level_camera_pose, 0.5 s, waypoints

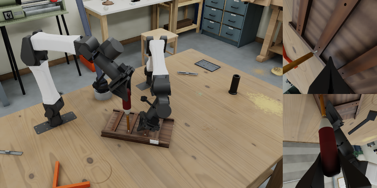R -68 558 778, 68 71 -19, 27 1 96, 35. L -26 747 787, -52 81 -26, 83 56 8, 0. Camera 782, -1 58 82, 100 2 0
R483640444568571481527501596035 L493687447448581474583556508000

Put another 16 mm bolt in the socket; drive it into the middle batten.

R483640444568571481527501596030 L493687447448581474582556509000
